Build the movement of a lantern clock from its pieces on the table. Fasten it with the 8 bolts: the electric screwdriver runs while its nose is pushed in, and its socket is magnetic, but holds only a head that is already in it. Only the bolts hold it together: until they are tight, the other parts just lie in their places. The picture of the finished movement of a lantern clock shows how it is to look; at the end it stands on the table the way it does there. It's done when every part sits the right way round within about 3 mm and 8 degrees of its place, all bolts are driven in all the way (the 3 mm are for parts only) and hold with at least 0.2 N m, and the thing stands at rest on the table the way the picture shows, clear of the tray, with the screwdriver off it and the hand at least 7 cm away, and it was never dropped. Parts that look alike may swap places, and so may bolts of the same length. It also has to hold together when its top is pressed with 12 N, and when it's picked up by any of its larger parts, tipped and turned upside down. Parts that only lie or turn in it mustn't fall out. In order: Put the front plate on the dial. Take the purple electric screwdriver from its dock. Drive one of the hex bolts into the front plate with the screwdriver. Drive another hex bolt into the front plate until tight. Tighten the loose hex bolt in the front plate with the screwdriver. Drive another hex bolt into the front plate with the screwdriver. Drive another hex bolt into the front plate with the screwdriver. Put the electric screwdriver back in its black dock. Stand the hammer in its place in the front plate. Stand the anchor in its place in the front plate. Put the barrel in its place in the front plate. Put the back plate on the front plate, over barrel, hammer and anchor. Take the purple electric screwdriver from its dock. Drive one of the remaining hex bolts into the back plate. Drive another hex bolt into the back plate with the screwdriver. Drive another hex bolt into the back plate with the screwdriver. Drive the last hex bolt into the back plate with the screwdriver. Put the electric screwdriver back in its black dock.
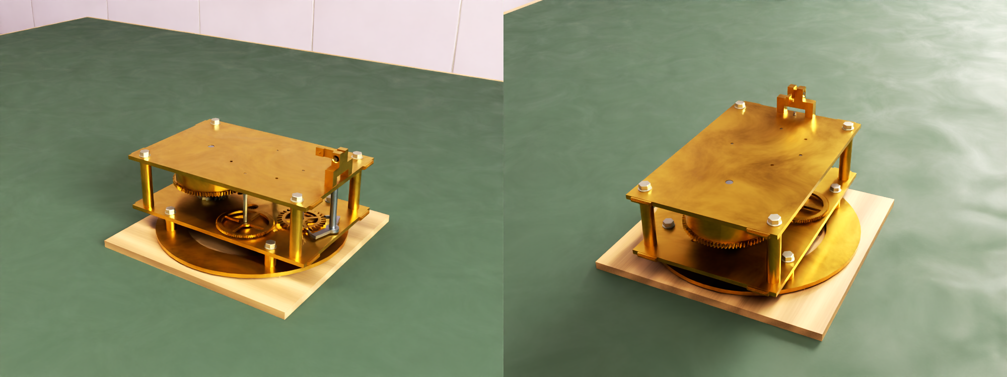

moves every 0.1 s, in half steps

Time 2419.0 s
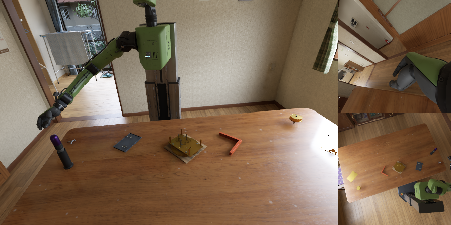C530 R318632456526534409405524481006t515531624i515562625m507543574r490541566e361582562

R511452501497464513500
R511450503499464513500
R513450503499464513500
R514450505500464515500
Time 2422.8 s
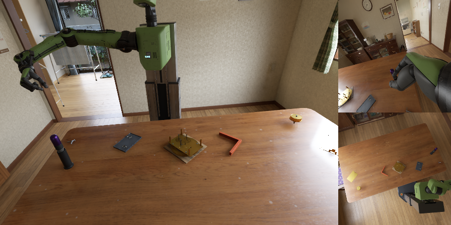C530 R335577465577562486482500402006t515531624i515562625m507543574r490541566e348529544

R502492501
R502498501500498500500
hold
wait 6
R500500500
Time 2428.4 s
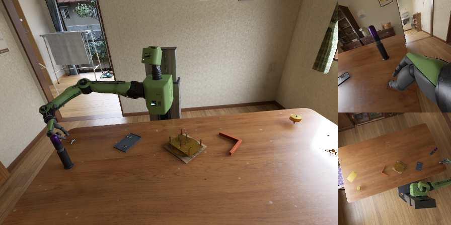C530 R335657465577563487483500401006t515531624i515562625m507543574r490541566e349609543

hold
hold
hold
hold
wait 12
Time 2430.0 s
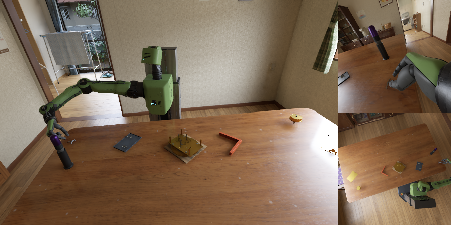C530 R335658466577563487483500401006t515531624i515562625m507543574r490541566e349609543

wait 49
R500502500
R502508500
R504516499500502500500
R505520497
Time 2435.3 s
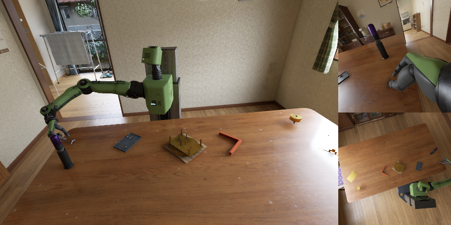C530 R335660465577563486482500402006t515531624i515562625m507543574r490541566e349610543

R505522497500502502500
R507520496
R508516498
R508512498
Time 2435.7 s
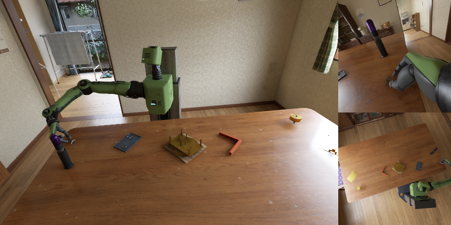C530 R337664465576563486482500402006t515531624i515562625m507543574r490541566e348611544

R510510499
R510510499500500498500
R508508498
R506506499
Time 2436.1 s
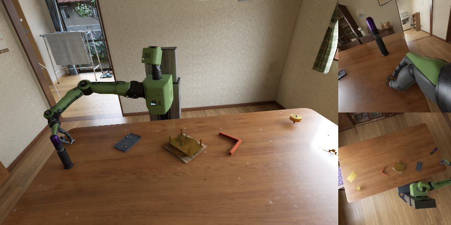C530 R338666465577563486482500402006t515531624i515562625m507543574r490541566e348612544

R508506498
R508506500
hold
R502504500500500500500
Rt499501500
Rt500506499i501495499m500500499r500500499
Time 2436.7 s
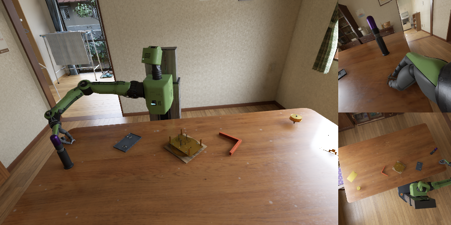C530 R340666464577562486482500402005t516532624i515562625m507543574r490541566e348612545

Rt500511497i502490497m500500497r500500497
R502502500t500513496i502488496
Rt498495501i499505501m500500501r500500501
Rt498491502i498508502
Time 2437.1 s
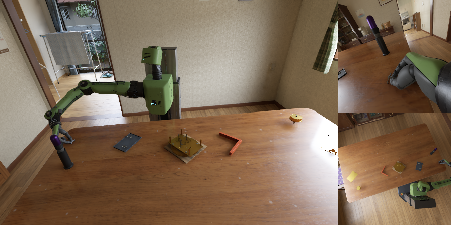C530 R340667464577562486482500402000t517539622i517556623m507543572r490541563e348612545

Rt497489503i498509503r500500503
Rt498491502r501500502
Rt497493501r500500501
Ri499504501
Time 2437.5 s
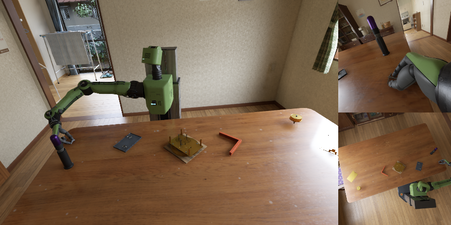C530 R340666464577562486482500402007t516530625i515562626m507543574r490540567e348612545

hold
hold
Rt497498501
hold
Rt497499500i499504500
hold
Rt496499500
Rt496500500
hold
Rt496501499i500501500
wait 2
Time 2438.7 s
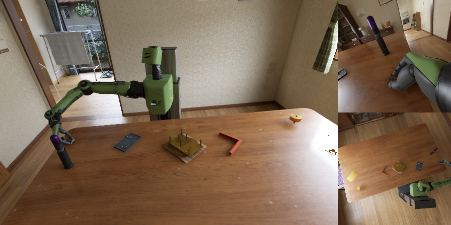C530 R340666464577562486482500402010t516529625i515564625m507544574r490540567e348612545

Rt496502500i500500501
R500504500i500499501
Rt495503499
Ri499499500
Rt495503499
Ri499498499
Rt496503499
Ri500498499
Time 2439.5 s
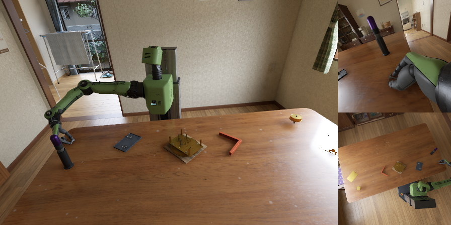C530 R340666465577562486482500402007t515531624i515562626m507543574r490540567e348612545

hold
Rt495503499i500501500
Ri500501500
hold
hold
hold
Rt495504499
hold
hold
hold
hold
hold
hold
hold
R501504498
hold
hold
R501504498
Rt495503499
hold
hold
hold
hold
hold
hold
Rt495502499
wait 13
Rt496502500
hold
hold
hold
hold
hold
hold
hold
Rt496501499
hold
hold
hold
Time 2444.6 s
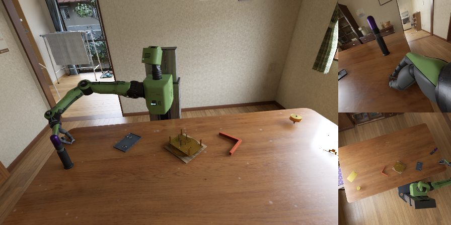C530 R340666464577562486482500402007t515531624i515562625m507544574r490540567e348612544

hold
hold
hold
hold
hold
hold
hold
hold
R501504498
hold
R503504497
hold
R501504498
hold
hold
hold
hold
hold
hold
Rt497502499
hold
hold
hold
Rt497502500
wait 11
Rt498501499
hold
hold
hold
hold
hold
Rt497502500
hold
hold
hold
hold
hold
hold
hold
hold
Rt499502500i500499500
Rt500503499i500498499m500500499r500500498
Rm500500498r500500497
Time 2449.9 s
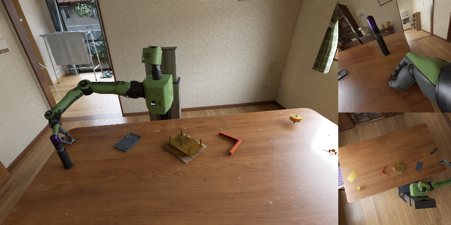C530 R340666464577562486482500402005t516532624i516561625m507544574r490540566e348612544

Rm500500497
Rt499502500i500499500r500500498
Rm500500498
Rr500500499
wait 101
Rt499502499i500499500
Rt499504499i500497500m500500498r500501498
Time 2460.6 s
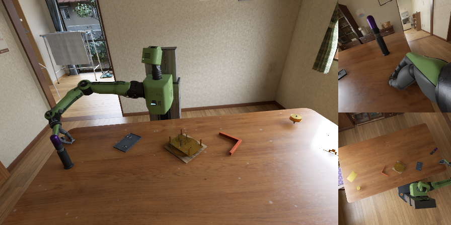C530 R340666464577562486482500402001t517535624i516559624m507544571r490540563e348612544

Rm500500497
Rt499503499r500501498
Rt499503499i500498499m500500498r500500498
Ri500498499
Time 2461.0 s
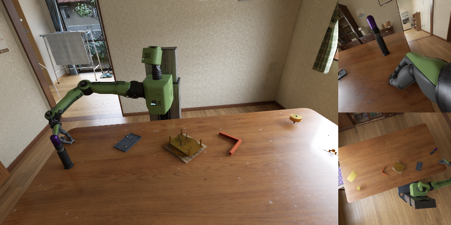C530 R340667464577562486482500402000t516538623i516556624m507544567r490541560e348612545

Rt499502500
Rm500500499
Rr500501499
hold
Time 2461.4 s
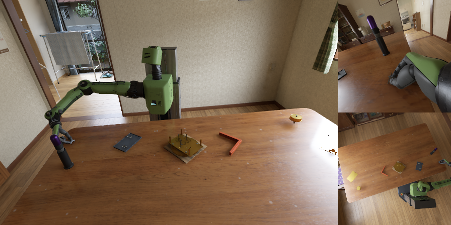C530 R340666464577562486482500402000t516539623i516556624m507544567r490542559e348612545

hold
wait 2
Rt499502499
hold
hold
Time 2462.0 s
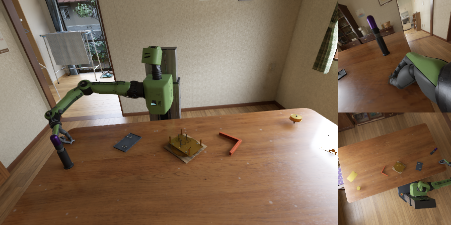C530 R340667464577562486482500402000t516539623i516556624m507544566r490542558e348612545

hold
R500498500
hold
hold
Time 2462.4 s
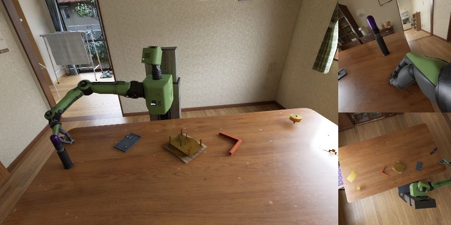C530 R340666464577562486482500402000t516539623i516556624m507544566r490542558e348612544

hold
Rt500502500
hold
hold
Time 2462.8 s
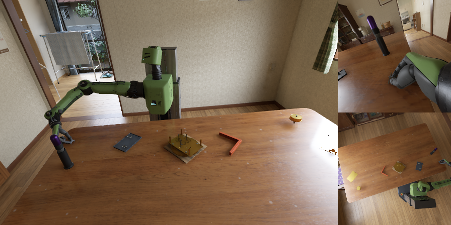C530 R340666464577562486482500402000t516539623i516556624m507544566r490542558e348612544

hold
Ri500498500
hold
hold
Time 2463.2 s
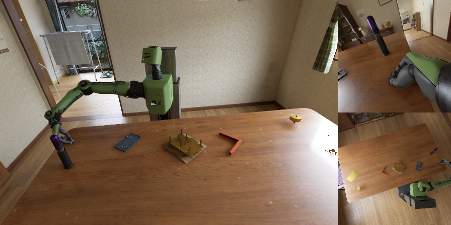C530 R340666464577562486482500402000t516539623i516556625m507544566r490542558e348612544

Rt501503499
Ri501497499
R501496498
R501492498
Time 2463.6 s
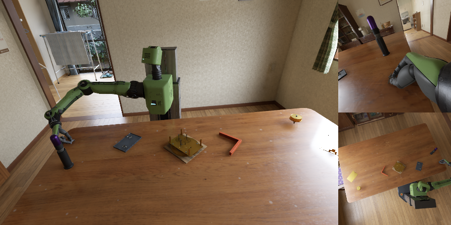C530 R340666464577562486482500402000t516539623i517556625m507544566r490542558e348612544

R500488500500498500500i500497499
R500486500
R500482500500498498500
R502478500500498498500
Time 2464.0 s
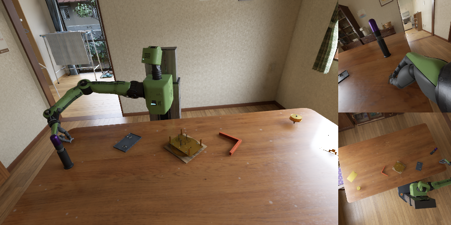C530 R340663464578562487484500401000t516539623i516556625m507544566r490542558e348611544

R500480500500498498500
R500486500
hold
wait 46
Ri500498499
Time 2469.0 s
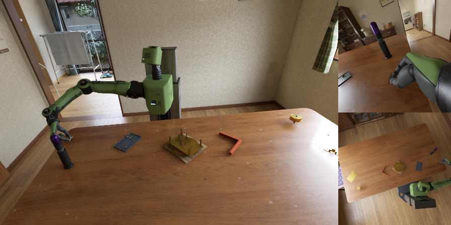C530 R340660464578561488484500401000t516539623i516556625m507544566r490542558e348610544

hold
hold
Ri500498500
hold
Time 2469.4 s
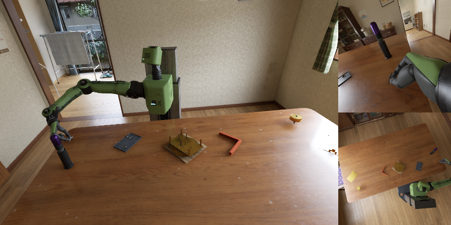C530 R340660464578561488484500401000t516540623i516556624m507544566r490542558e348610544

hold
Ri501497499
hold
hold
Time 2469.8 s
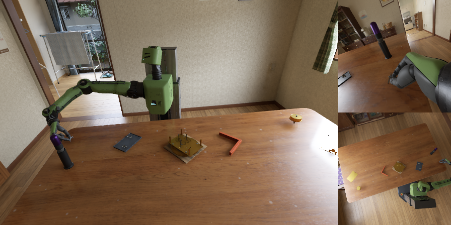C530 R340660464578561488484500401000t516540623i517556625m507544566r490542558e348610544

Ri500497499
Rt501503499
hold
hold
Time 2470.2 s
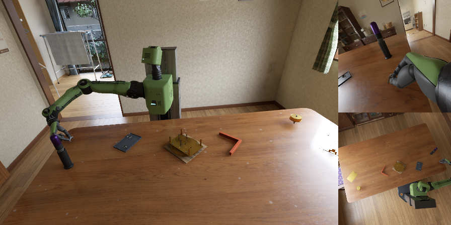C530 R340660464578561488484500401000t517540623i516556625m507544566r490542558e348610544

hold
hold
Rt500503499
hold
hold
